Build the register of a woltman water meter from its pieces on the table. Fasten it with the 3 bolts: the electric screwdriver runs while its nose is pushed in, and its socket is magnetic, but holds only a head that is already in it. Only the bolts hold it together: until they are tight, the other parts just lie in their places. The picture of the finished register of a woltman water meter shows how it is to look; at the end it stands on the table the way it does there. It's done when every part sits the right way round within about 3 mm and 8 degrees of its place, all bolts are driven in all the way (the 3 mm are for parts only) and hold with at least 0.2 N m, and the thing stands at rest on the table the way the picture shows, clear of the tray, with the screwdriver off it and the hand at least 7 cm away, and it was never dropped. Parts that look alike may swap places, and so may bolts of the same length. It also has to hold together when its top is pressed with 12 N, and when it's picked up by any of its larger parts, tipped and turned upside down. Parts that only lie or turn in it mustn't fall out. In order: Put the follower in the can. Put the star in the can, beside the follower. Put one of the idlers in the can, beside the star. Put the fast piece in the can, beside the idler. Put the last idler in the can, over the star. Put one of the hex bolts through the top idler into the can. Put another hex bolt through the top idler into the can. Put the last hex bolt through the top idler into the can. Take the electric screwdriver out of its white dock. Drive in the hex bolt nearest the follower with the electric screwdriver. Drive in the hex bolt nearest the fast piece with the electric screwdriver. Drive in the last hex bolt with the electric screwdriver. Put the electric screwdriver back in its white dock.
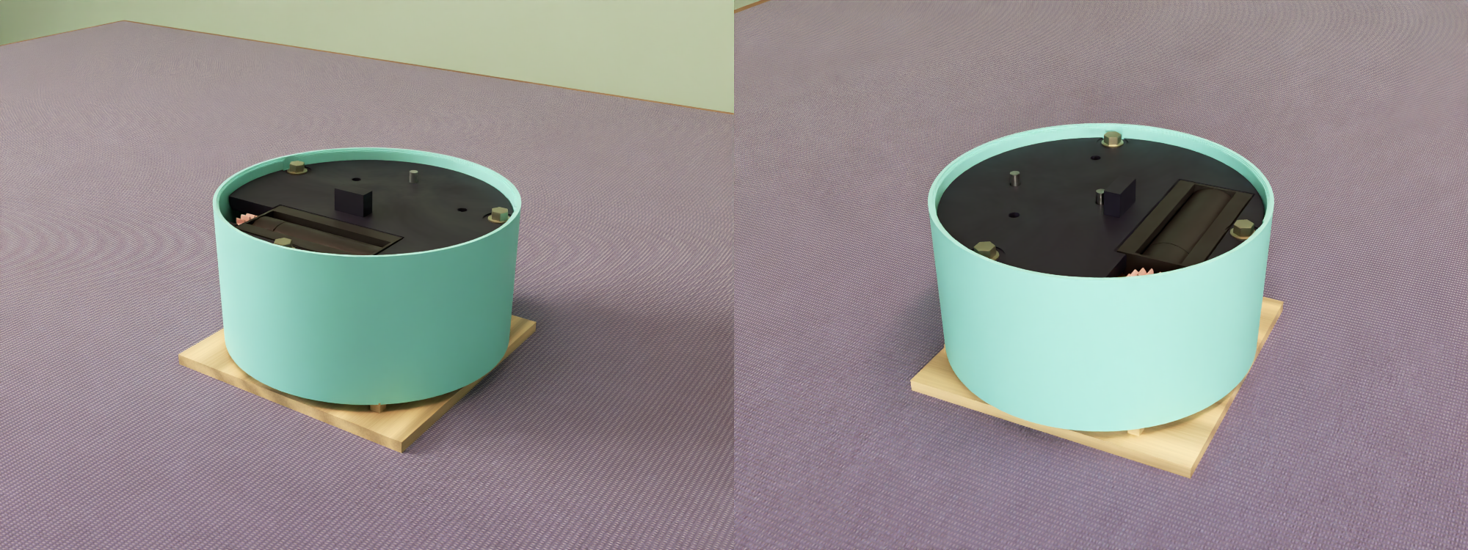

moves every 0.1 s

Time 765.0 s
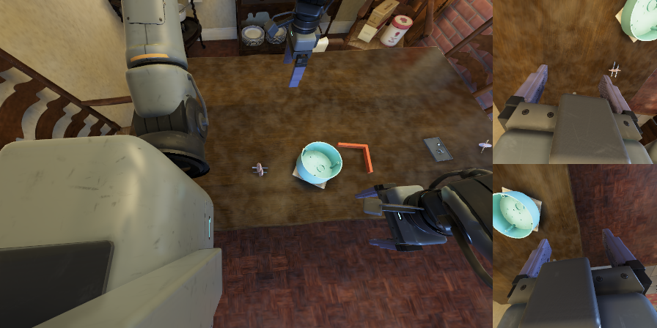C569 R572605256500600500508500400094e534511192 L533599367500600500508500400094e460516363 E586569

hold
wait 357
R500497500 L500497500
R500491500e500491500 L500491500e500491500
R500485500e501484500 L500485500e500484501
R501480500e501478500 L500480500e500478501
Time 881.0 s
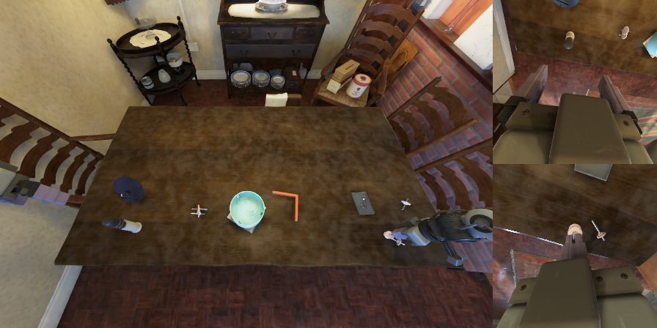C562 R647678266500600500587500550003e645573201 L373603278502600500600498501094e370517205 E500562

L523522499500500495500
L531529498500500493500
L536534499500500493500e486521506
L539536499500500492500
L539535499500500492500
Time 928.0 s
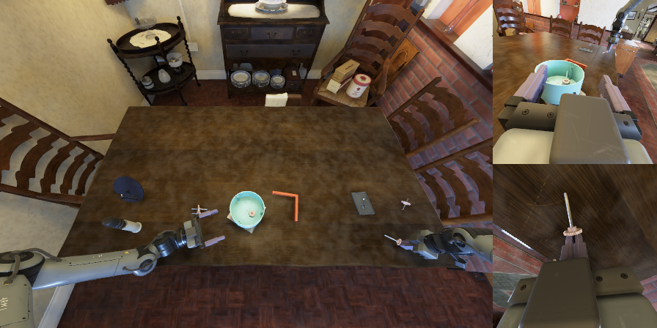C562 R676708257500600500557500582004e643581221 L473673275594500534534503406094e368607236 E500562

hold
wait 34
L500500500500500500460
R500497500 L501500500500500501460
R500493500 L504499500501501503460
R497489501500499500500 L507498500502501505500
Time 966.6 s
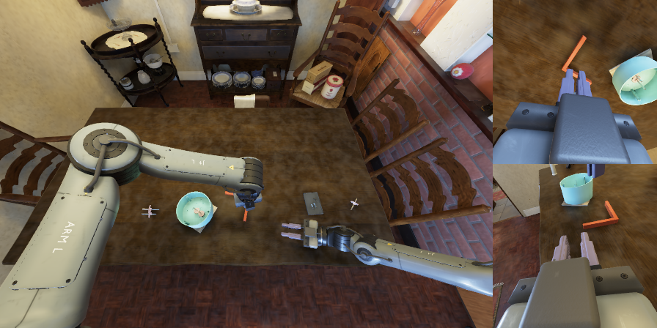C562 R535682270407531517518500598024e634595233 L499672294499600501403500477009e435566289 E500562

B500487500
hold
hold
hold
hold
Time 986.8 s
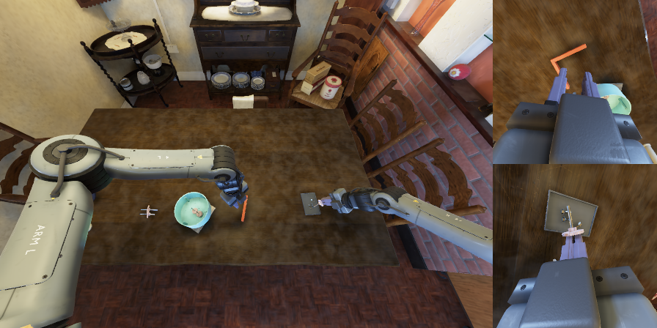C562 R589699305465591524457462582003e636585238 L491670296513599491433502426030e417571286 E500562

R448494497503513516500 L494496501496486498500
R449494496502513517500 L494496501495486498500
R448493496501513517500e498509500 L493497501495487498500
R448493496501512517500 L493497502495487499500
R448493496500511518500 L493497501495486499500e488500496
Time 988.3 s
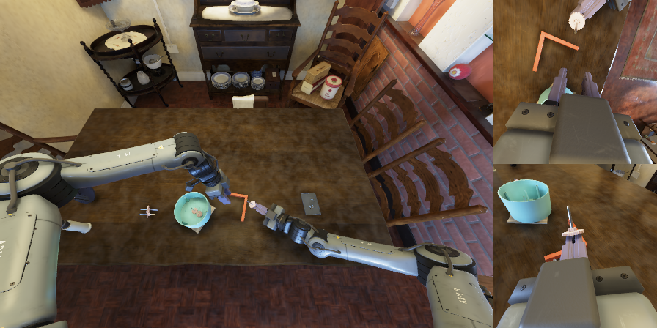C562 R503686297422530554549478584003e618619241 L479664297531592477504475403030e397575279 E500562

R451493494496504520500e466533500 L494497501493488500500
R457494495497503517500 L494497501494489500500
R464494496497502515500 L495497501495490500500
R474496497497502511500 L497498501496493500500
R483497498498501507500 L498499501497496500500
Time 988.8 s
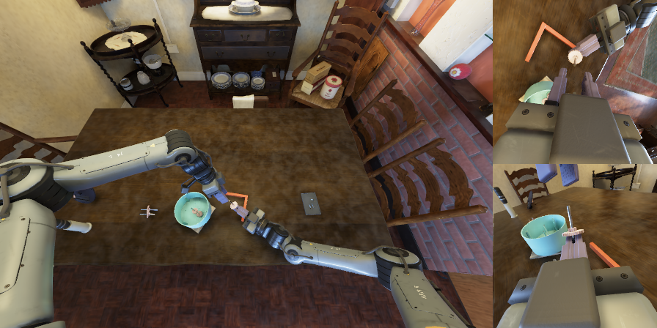C562 R483683294418511557557499582003e602634240 L476662298535590474521466408030e393576276 E500562

R492498498500500504500 L499499500499498500500
hold
R500500500500500500500 L500500500
R500500501
hold
hold
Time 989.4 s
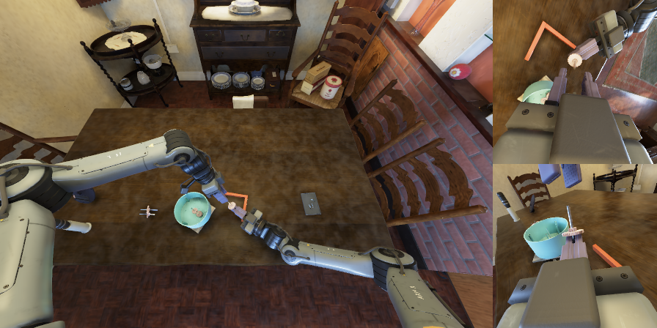C562 R482683294418509557557500582003e600635239 L476662298536590474522465409030e393577276 E500562

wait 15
L500500500500500500486
L501503499499498500500
L503507498498496500500
L505512497497493501500
L507516496497490502500
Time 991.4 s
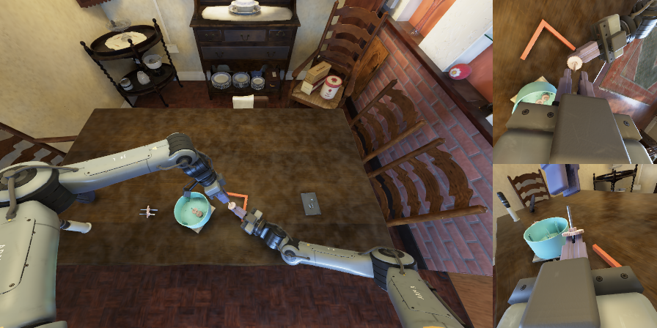C562 R482683294418509557557500582003e600635239 L478666297537589474530463412016e393579276 E500562

L507517495497491502500
L506515496497494502500
L504511498499496501500
L503507499
L501503499500500500500
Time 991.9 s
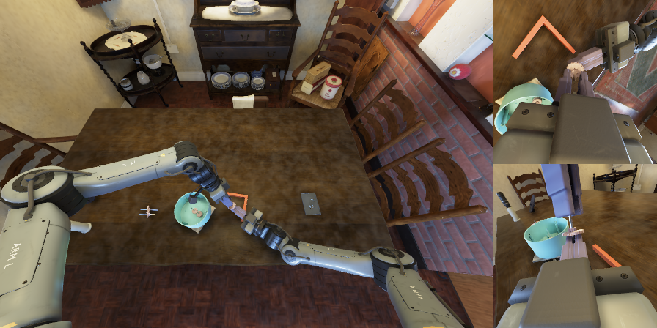C562 R482683294418509557557500582003e600635239 L480673295537589475538461416016e395584276 E500562

hold
L500500500
L500500500500500500484
L500500500
hold
hold
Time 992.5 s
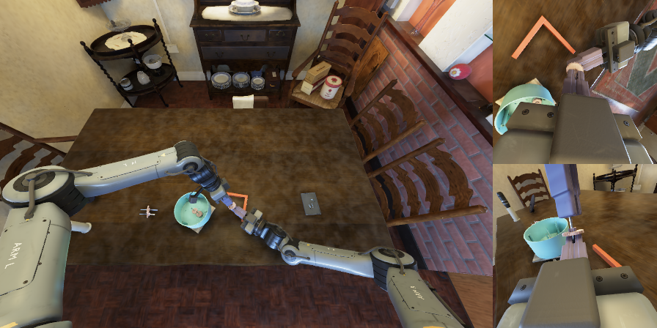C562 R482683294418509557557500582003e600635239 L481673295537589475538461416004e396584276 E500562

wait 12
R500500500500500500521
hold
hold
hold
hold
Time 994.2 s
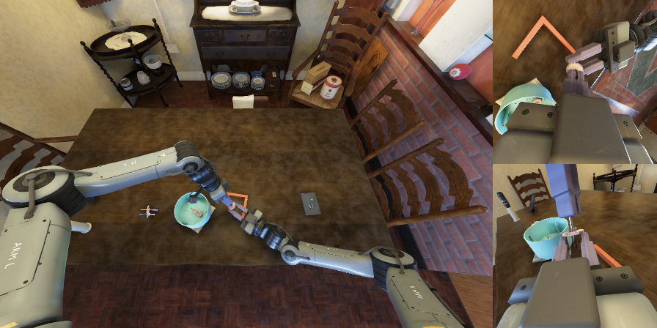C562 R482683294418509557557500582024e600635239 L480673295537589475538461416004e396584276 E500562

hold
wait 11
R502500499 L499499500
R504500497 L497498501
R506500495 L494496503
R508499494 L490495505
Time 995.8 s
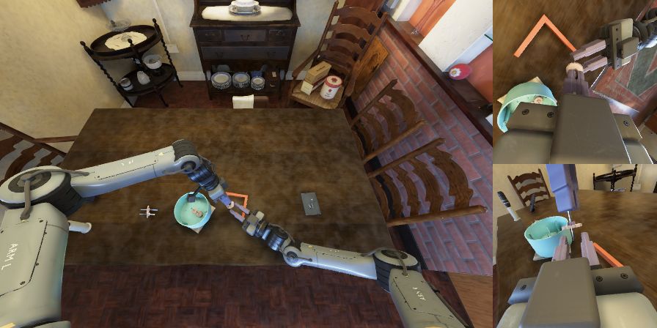C562 R484683293418509557557500582024e601635238 L479671296537589475538461416004e395584276 E500562

R508498493 L485495507500499503500
R508499493 L478497507500497506500
R506500495 L470500506501495510500
Re502498502 L463506503503492514500e492489497
L459511501504490517500
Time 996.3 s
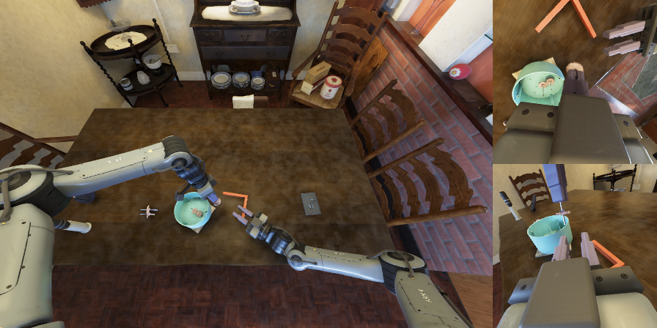C562 R487682290418509557557500582024e605633237 L463672299523595481552471420004e391579274 E500562

R500500500 L456514501504489519500
L456514501504489519500
L461512501505491517500e498496499
L469508501505493513500e501491501
Re500500500 L478505500503495509500
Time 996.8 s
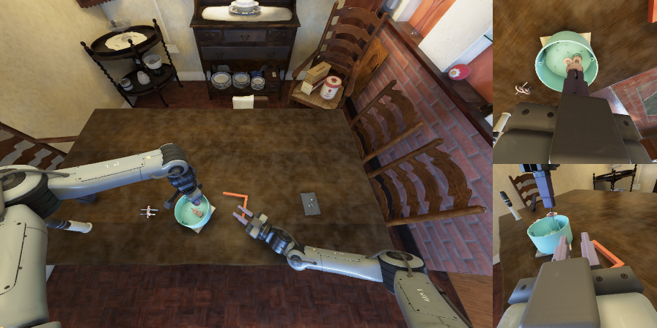C562 R487683290418509557557500582024e604634237 L442679299496599490571496429004e389578273 E500562

L487503500502496506500e502494503
Re502502501 L494502499
hold
hold
hold
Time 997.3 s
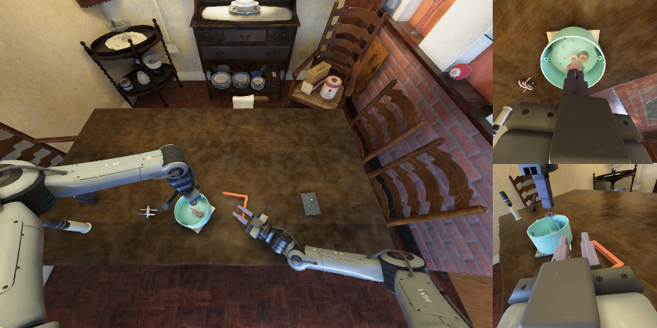C562 R487682290418509557557500582024e605633238 L440679299492599491572499431004e390574274 E500562

hold
hold
hold
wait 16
L500503500
L500508500
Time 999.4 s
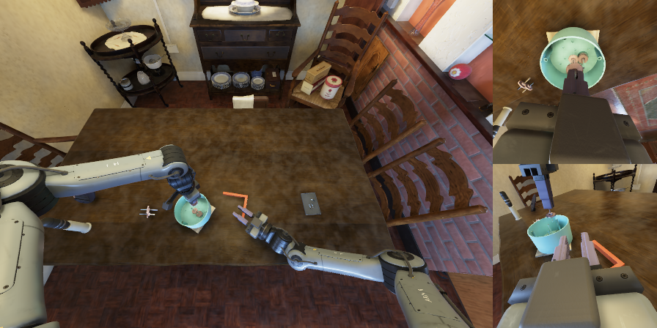C562 R487682290418509557557500582024e605633237 L440680299492599491572499431004e390575274 E500562

L500515500
L500520501501501500500
L500523501
L500523500
L500522499
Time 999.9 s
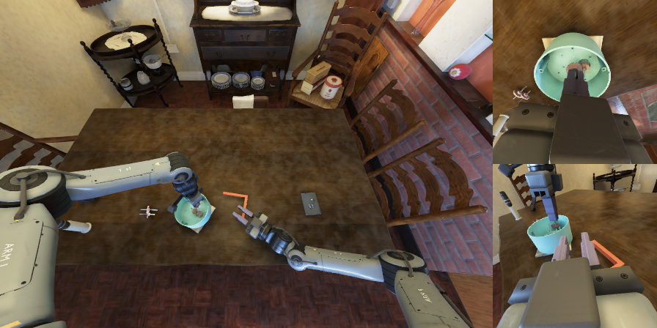C562 R487682290418509557557500582024e605633237 L440691300492599492572500430004e392581275 E500562

L499520499
L500516500
L500511500
L500506500
L500502500
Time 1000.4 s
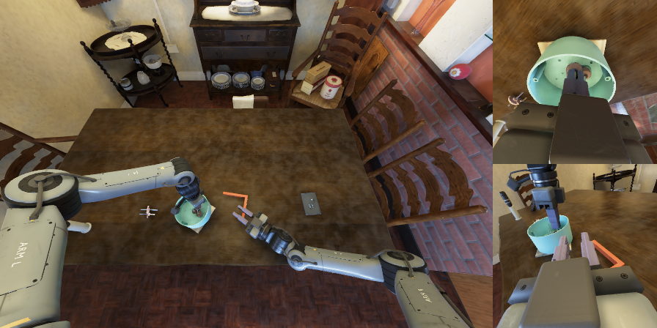C562 R487682290418509557557500582024e605633237 L439698299492599492572500430004e394585275 E500562

hold
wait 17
L500501500
L500502500500499500500
L500503500
L499503500
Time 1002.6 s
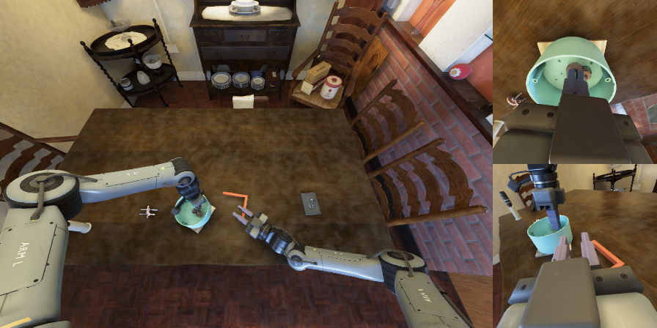C562 R487682290418509557557500582024e605633237 L440698299492599492572500431004e394586275 E500562

L499503500
L500503500
L500503499
L499502499501500500500
L499501499502500498500
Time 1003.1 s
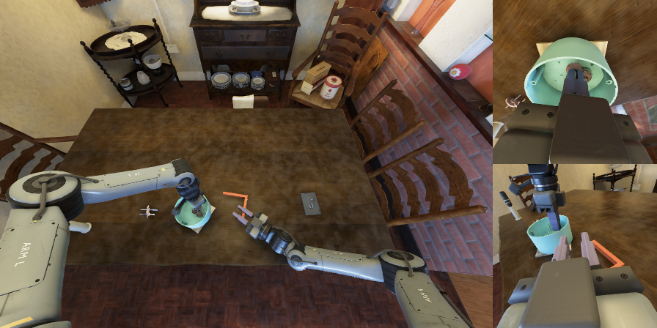C562 R487682290418509557557500582024e605633237 L439700299493599492572500431004e394587275 E500562

L498500498503500497500
L498500498503500497500
L498500498503500497500
L498500498503500497500
L498500498503500497500
